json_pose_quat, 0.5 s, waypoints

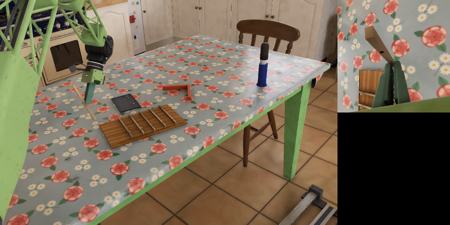R 846 80 98, -54 22 -81, 69 66 -28, 4. Base. Camera -150 -360 633, 86 10 -50, 8 -99 -7
{"arm": {"position": [0.846, 0.080, 0.098], "rotation": [0.305, -0.410, -0.859, 0.019], "gripper": 0.004}, "base": [0.000, 0.000, 0.000]}

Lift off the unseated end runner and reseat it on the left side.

{"arm": {"position": [0.827, 0.042, 0.085], "rotation": [0.196, -0.629, -0.737, 0.148], "gripper": 0.000}}
